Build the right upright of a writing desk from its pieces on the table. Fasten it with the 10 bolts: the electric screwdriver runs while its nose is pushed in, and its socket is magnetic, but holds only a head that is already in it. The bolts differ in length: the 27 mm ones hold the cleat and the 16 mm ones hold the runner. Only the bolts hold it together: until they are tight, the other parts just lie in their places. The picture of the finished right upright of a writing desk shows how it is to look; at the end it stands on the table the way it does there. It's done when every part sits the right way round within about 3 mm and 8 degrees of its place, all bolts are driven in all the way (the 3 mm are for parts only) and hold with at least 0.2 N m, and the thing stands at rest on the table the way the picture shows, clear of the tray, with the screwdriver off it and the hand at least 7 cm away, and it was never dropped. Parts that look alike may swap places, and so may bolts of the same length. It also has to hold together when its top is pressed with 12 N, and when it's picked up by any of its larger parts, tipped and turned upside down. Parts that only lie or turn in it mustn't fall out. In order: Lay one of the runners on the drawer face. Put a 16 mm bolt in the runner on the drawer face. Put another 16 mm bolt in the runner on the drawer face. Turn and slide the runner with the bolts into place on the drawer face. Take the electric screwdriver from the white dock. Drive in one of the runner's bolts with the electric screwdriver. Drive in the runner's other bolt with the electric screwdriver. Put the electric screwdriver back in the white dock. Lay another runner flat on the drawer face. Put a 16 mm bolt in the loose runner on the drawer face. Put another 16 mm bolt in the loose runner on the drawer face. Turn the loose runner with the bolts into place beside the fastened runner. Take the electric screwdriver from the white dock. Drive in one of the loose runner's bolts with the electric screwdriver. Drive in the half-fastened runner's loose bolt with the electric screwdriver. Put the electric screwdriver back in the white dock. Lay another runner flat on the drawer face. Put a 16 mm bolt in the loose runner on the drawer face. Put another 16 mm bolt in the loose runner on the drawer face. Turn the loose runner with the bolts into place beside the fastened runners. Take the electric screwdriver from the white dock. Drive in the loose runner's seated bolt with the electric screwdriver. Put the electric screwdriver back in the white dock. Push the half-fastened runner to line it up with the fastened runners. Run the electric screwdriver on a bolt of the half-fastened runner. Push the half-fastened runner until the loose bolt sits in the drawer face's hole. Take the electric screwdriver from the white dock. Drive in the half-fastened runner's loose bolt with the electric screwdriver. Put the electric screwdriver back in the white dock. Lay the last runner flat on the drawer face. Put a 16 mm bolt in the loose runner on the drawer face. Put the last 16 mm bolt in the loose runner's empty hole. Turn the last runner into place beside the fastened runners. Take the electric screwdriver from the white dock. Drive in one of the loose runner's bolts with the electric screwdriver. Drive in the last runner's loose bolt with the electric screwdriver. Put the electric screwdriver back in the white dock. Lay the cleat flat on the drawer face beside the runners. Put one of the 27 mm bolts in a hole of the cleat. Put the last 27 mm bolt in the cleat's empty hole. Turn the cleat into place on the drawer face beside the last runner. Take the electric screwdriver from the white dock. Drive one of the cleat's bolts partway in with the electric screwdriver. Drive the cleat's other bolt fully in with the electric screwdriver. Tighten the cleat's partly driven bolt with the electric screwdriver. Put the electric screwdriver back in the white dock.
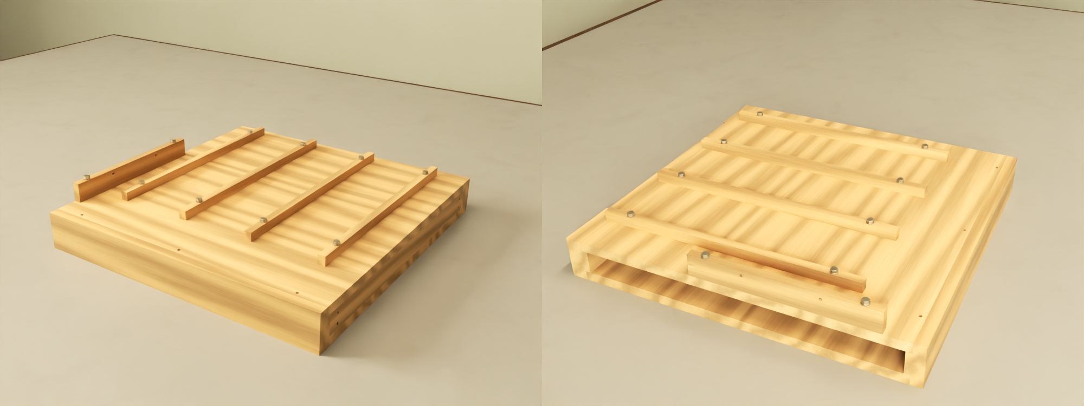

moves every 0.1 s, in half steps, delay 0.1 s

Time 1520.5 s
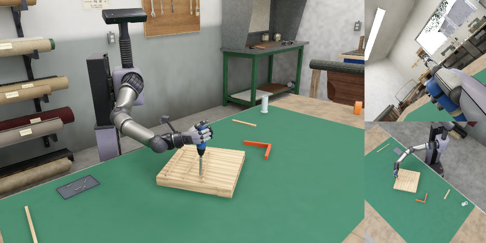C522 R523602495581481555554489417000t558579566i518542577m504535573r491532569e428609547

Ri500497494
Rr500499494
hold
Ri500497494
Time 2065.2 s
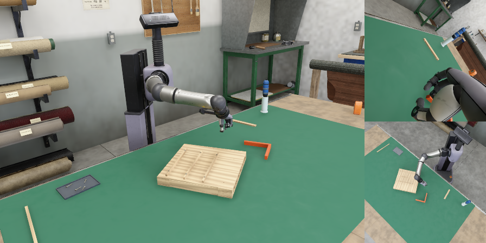C522 R545642570501600500554499584010t514524591i514556592m505537562r491534556e473592584

B496493497
B492486494
B484474489
B477463484
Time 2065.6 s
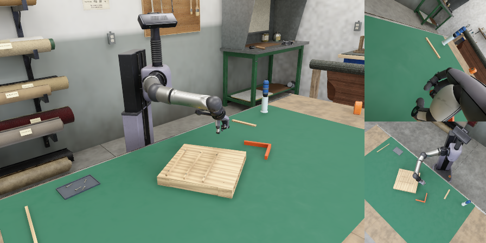C522 R541642565500600499555500583010t514524591i514556592m505537562r491534556e466592579

B472454480
B469449478
B468448477
B469450478
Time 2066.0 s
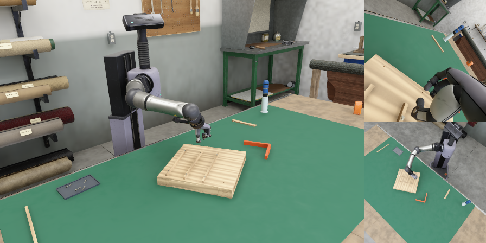C522 R514642542501600500561500580010t514524591i514556592m505537562r491534556e444592563

B472454480
B477462483
B483472487
B490483493
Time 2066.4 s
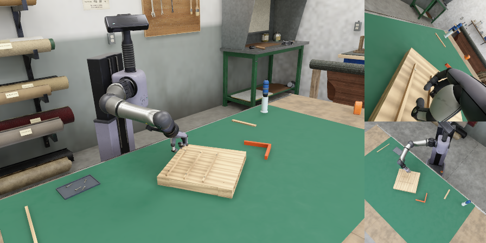C522 R490642523501600500565499576010t514524591i514556592m505537562r491534556e420592547

B496492497
B496490496
B491479491
B485466486
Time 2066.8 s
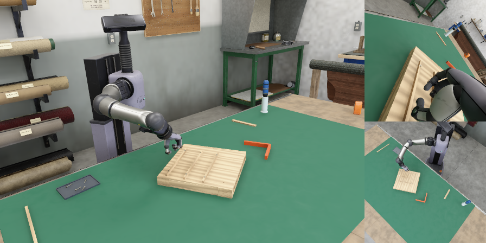C522 R485642519500600499566500575010t514524591i514556592m505537562r491534556e412592543

B480455482
B477448480
B475445478
B475445478
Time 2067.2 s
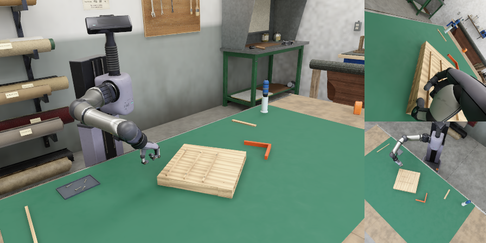C522 R460642499501600500570500571010t514524591i514556592m505537562r491534556e393592529

B477448479
B480454481
B484464485
B490476490
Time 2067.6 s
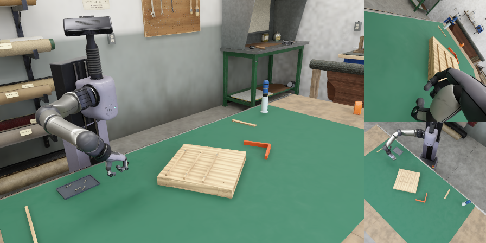C522 R433642479501600500574499567010t514524591i514556592m505537562r491534556e367592513

B495489495
B498492497
B496484494
B492471489
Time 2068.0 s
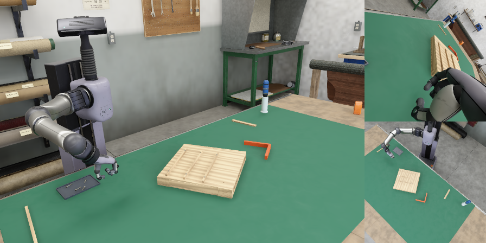C522 R427642475500600499575500566010t514524591i514556592m505537562r491534556e358592509

B488458484
B485448480
B483443478
B483442478
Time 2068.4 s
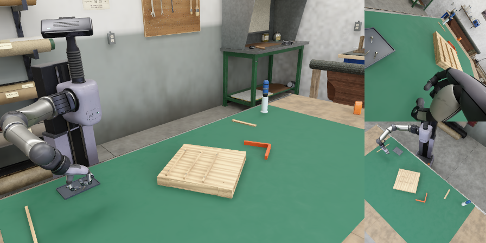C522 R404642458500600500579500562010t514524591i514556592m505537562r491534556e341592497

B483444478
B485449480
B488458484
B491469488
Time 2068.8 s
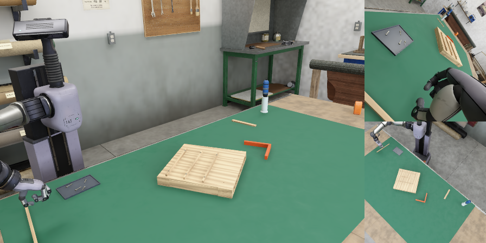C522 R376642439501600500583499556010t514524591i514556592m505537562r491534556e315592482

B495483493
hold
hold
hold
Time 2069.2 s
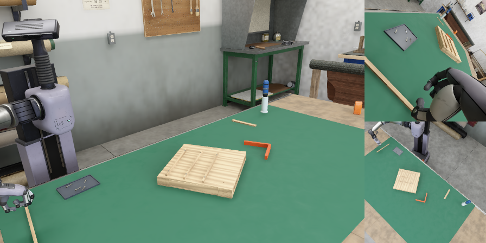C522 R368642435501600500584500555010t514524591i514556592m505537562r491534556e305592477

hold
hold
hold
hold
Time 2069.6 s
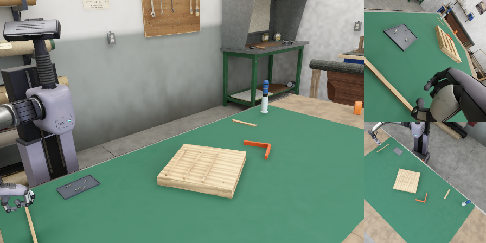C522 R368642434501600500584500555010t514524591i514556592m505537562r491534556e305592477

hold
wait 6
R500500502
R502516502
R504540503
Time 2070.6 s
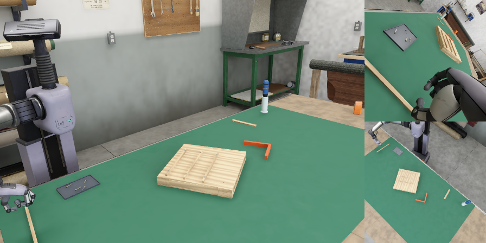C522 R369642435501600500583500555010t514524591i514556592m505537562r491534556e305592477

R507566505
R509582507500498500500
R509580507
R507568505
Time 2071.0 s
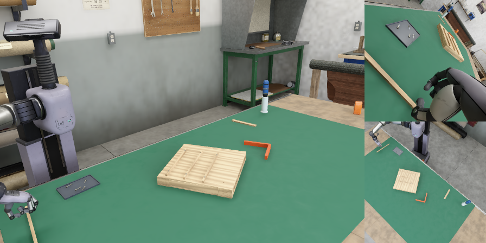C522 R369651435501600500583500555010t514524591i514556592m505537562r491534556e306594476

R505544505
hold
R502508502
R500502502500500502500
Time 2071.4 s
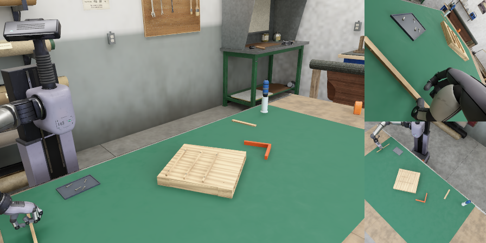C522 R370659435501600500583500556010t514524591i514556592m505537562r491534556e309597476

hold
hold
hold
hold
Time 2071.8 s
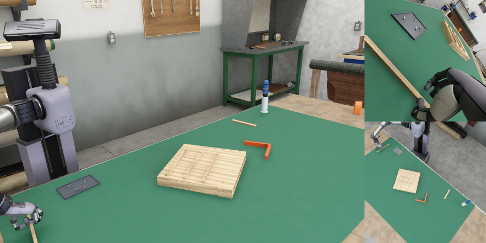C522 R370660435500600500583500556010t514524591i514556592m505537562r491534556e309597476

hold
R502498502
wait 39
R502502502
R506514501500504500500
R510524501
R508528501500504500500
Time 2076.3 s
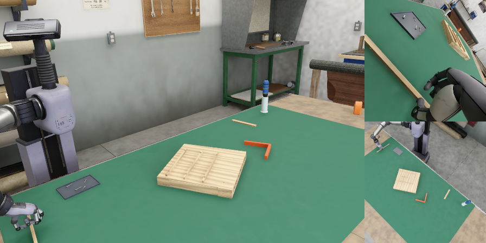C522 R371661435500600500584500555010t514524591i514556592m505537562r491534556e309597476

R506524501498504498500
hold
hold
R500502502500500500500
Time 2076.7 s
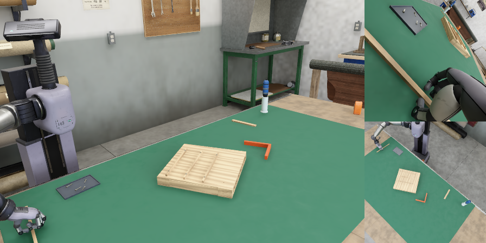C522 R372665435500600500585500553010t514524591i514556592m505537562r491534556e310598476

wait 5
R502500502
R502502502
R502504502
R500504502
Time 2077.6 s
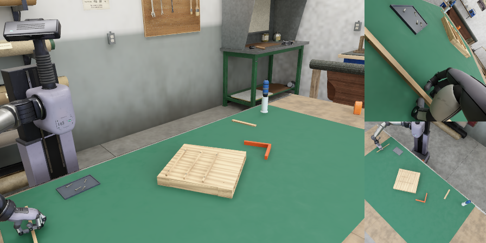C522 R372665435500600500584500553010t514524591i515555591m505537562r491534556e311598475

Rt500503500i500497501
Rt500503499i500498499r500500499
Rt501505498i501496498m500500498r500500497
Rt501505498i501495498m500500497
hold
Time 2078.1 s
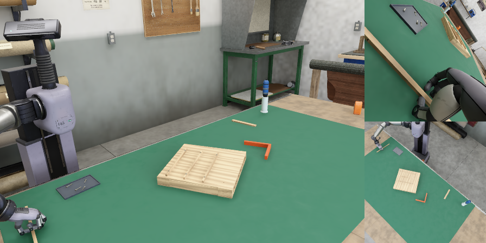C522 R372666435500600500584500554006t515526590i515554590m505537562r491534555e311599475

Rm500500497r500500498
R502500502t500502500i500498500r500500498
Rt500502500m500500497r500500498
Rt500503500i500498500r500500498
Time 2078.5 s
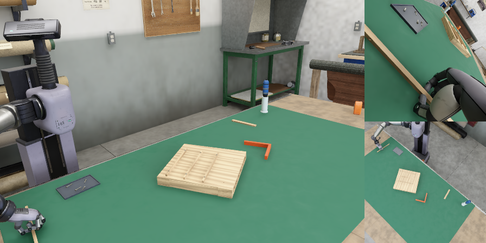C522 R372666435500600500585500553001t515530589i516550589m505537558r491534551e311599475

R502502502i500497500m500500497r500500498
Rt500504500r500501498
Rm500500498r500501498
Rt500504499m500501498r500501498
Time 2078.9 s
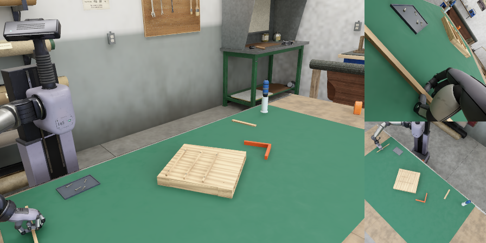C522 R372666435500600500585500553000t515530589i515549590m505537554r491535549e311599475

hold
R500502500t500504498i500496499r500501499
hold
Ri501496499
hold
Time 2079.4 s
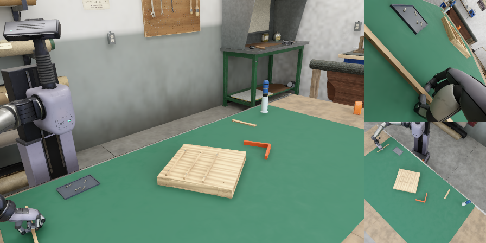C522 R372666435500600500584500554000t515530589i516549590m505538553r491536547e311599475

hold
R500502502
Rt500505499
hold
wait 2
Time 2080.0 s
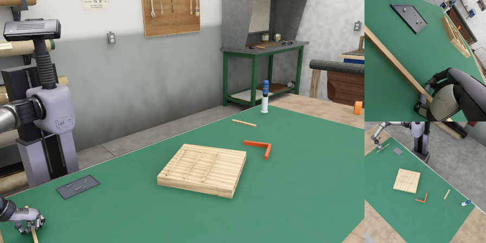C522 R372666435500600500585500553000t515531590i516549591m505538553r491536547e311599475

hold
Re521464497
hold
hold
R500502500
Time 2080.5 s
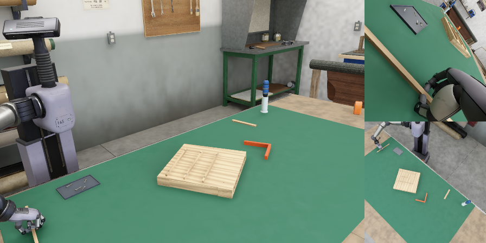C522 R372666436500600500584500554000t515531590i516549591m505538553r491536547e313595475

hold
Rt501504498
hold
hold
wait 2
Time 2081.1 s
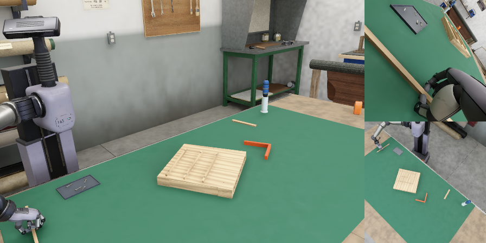C522 R372666435500600500584500554000t515531590i516549591m505538553r491536547e314594475

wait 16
Rt501505498
hold
hold
hold
hold
hold
hold
hold
hold
Rt502505498
hold
hold
hold
hold
hold
hold
hold
hold
hold
hold
hold
hold
hold
hold
R500484500
R498458502
R498424500i500495498
R500398500
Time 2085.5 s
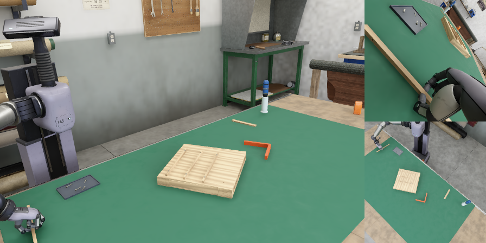C522 R372664435500600500584500554000t516531590i516549591m505538553r491536547e313593475

R502392502500504500500
R503398507500510500500t500505498
R506420513500522502500
R508448517500534502500
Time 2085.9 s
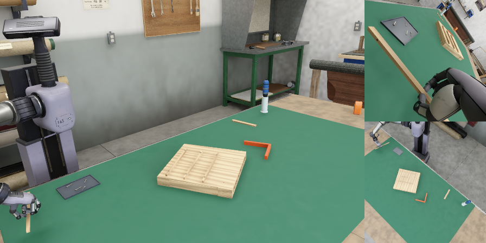C522 R372648435500600500585500552000t516531590i515549591m505538553r491536547e309587476

R511472522500544502500
R511490524500548502500
R513496524500550502500
R512498526500550500500
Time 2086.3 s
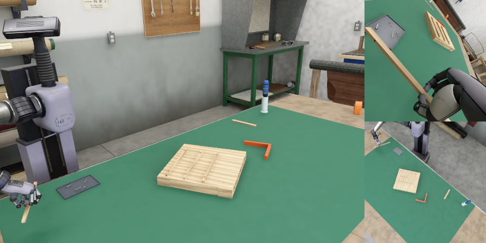C522 R373642438499600500594501533000t516531590i515549591m505538553r491536547e301586478

R512496526500550500500
R512496526500550500500
R512496526500552502500
R513496524500552502500
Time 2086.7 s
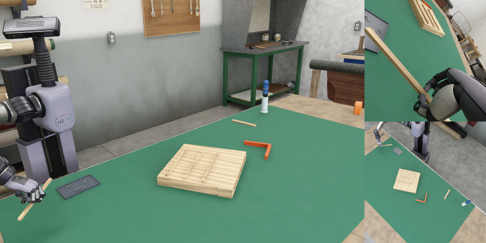C522 R375642442498600500600502507000t516531590i515549591m505538553r491536547e294587481

R513496524500552500500
R513498524500550500500
R513498524500550500500
R511498522500550502500
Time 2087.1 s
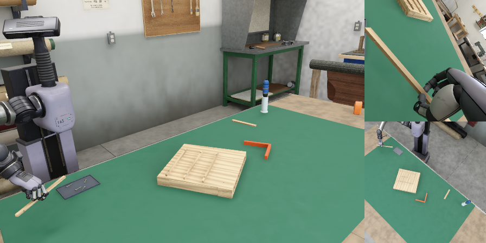C522 R377642445497600501598503479000t516531590i515549591m505538553r491536547e290589482

R513496522500552502500
R513496522500552502500
R513496524500552500500t500505498
R513496524500552500500e511492496
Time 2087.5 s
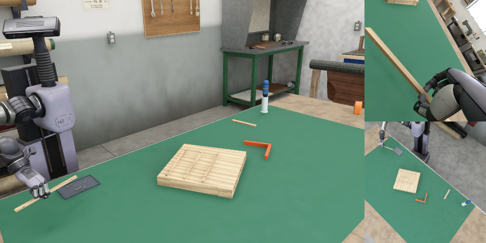C522 R378642449496600502588505453000t516531590i515549591m505538553r491536547e289590483

R513496524500552500500
R513498524500552500500
R513498524502552500500
R513498524502552500500
